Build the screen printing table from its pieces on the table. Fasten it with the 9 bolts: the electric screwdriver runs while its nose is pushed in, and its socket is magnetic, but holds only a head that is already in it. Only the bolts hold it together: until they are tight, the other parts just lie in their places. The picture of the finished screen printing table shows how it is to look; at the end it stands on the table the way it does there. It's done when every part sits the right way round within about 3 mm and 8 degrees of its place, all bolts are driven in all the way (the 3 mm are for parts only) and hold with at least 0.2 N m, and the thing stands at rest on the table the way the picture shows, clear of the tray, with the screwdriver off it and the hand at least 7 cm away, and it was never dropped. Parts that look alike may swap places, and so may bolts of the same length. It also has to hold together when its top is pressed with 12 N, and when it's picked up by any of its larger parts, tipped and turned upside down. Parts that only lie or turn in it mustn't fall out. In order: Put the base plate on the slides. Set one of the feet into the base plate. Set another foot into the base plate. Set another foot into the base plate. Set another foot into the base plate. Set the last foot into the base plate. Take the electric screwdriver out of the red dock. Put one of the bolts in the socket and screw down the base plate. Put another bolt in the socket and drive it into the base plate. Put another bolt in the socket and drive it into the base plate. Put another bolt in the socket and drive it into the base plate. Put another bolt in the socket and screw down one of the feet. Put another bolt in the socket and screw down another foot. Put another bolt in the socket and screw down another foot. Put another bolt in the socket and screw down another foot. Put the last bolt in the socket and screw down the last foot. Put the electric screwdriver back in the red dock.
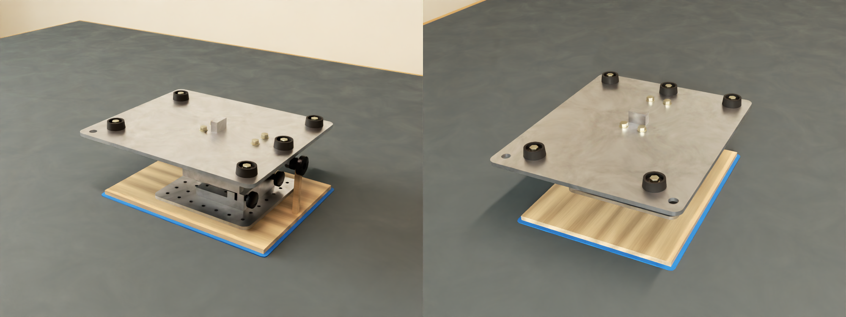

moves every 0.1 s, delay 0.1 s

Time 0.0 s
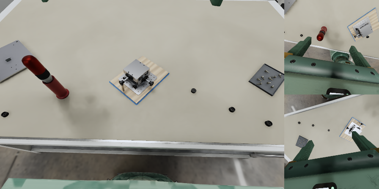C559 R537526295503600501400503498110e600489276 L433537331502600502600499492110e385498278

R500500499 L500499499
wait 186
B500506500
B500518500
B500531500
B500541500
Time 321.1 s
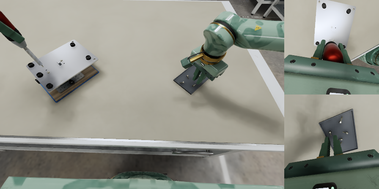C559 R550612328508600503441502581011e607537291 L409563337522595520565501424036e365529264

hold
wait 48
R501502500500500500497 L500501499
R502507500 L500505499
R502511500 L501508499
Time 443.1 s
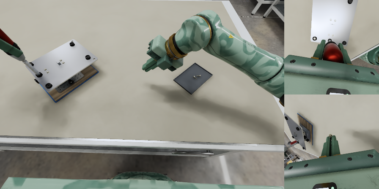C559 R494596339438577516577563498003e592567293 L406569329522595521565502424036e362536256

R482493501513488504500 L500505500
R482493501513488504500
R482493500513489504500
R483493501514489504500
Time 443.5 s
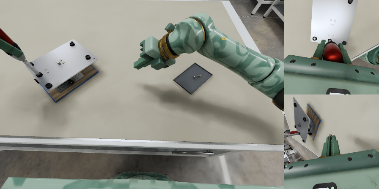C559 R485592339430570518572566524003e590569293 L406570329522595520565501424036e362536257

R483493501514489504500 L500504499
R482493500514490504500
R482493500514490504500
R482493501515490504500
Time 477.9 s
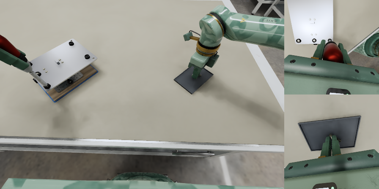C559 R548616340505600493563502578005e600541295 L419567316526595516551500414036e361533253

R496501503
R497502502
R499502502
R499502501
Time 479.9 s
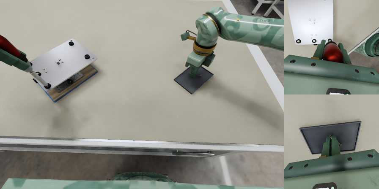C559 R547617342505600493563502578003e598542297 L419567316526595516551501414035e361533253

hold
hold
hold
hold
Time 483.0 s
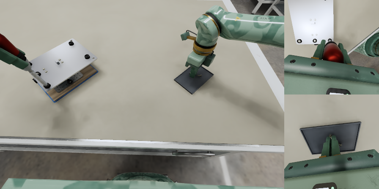C559 R547617342505600493563502578003e598539297 L419567316525595516551501414035e362538255

R491485500501499503500 L500507499
R482485500502497507500 L500507500
R472486499503496511500 L500506500
R464487498504496514500
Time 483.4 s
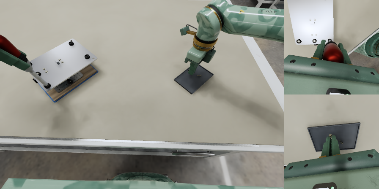C559 R542611342500600495561504579003e598537297 L419568316526595516551501414035e362539255

R460488498505495515500
R458488498506495516500
R458488498506495516500
R458488498507495516500
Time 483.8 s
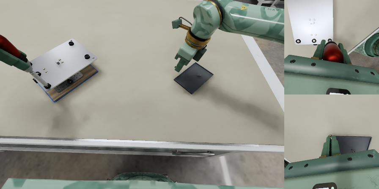C559 R525605341479598501554511584003e598540297 L419568316526595516551500414035e362538255

R458488498507495516500
R458487498507496517500
R458487498507496517500
R459487498508495516500
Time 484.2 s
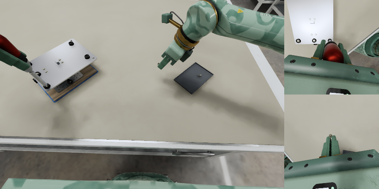C559 R506598340457590508545514588003e597546297 L419568316526595515551500414036e362539255

R459486498508496516500
R459486498509496516500 L500506501
R458486498509496515500
R459486498509496515500
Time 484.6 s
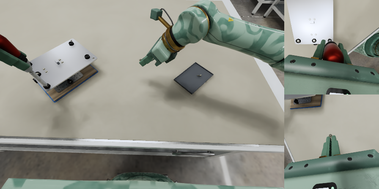C559 R488591339437576514536512593003e593553298 L419568316526595516551500414036e362539255

R459486498509497516500 L500504501
R459485498509497516500 L500502501
R460485497510497515500 L500499501
R461485497510498515500 L499497500
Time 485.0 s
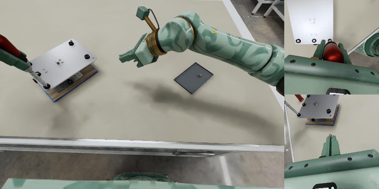C559 R470583337421558519528507596003e586561298 L419567316526595516551500414036e362539255

R462486497509498515500 L499497500
R464486497509498514500 L499499501501501500500
R471489497508499512500
R479492498506500509500
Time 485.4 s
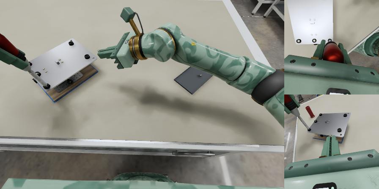C559 R454576335410537522524500597003e576570298 L420567315526595515550500414036e362538255

R488495499503500505500 L500499500
hold
hold
hold
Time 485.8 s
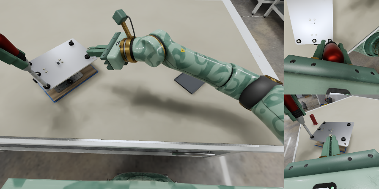C559 R448573335407528524524497597003e572573297 L420567315526595515550500413036e362538255

Re497509495
hold
hold
hold
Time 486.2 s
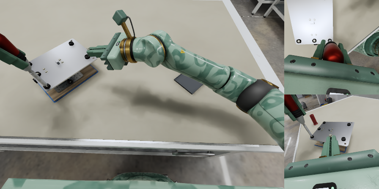C559 R448573335407528524524497597003e571576296 L420567316526595515550500413036e362538255

hold
hold
hold
hold
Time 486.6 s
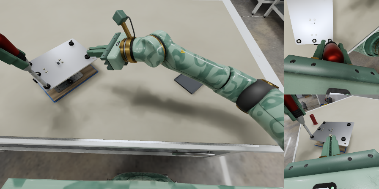C559 R448573335407528524524497597003e571576296 L420567315526595515550500413036e362538255

hold
hold
hold
hold
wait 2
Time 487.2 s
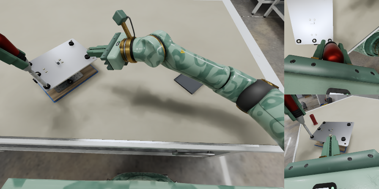C559 R448573335407528524524497597003e571576296 L420567315526595515550500413036e362538255

hold
hold
hold
hold
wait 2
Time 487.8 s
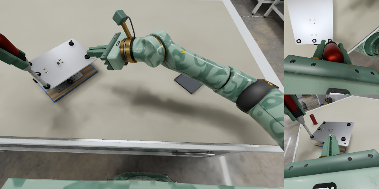C559 R448573335407528524524497597003e571576296 L420567315526595515550500413036e362538255

hold
hold
hold
hold
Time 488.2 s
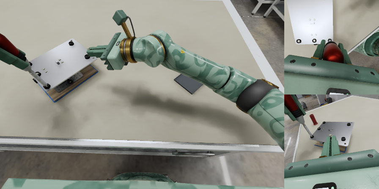C559 R448573335407528524524497597003e571576296 L420567316526595515550500413036e362538255

hold
hold
hold
hold
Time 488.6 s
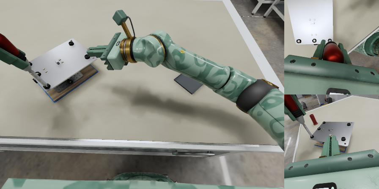C559 R448573335407528524524497597003e571576296 L420567316526595515550500413036e362538255

hold
hold
hold
hold
hold
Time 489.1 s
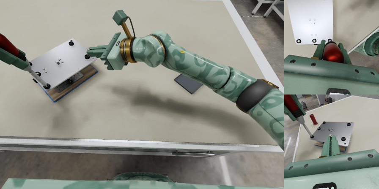C559 R448573335407528524524497597003e571576296 L420567316526595515550500413036e362538255

hold
hold
hold
hold
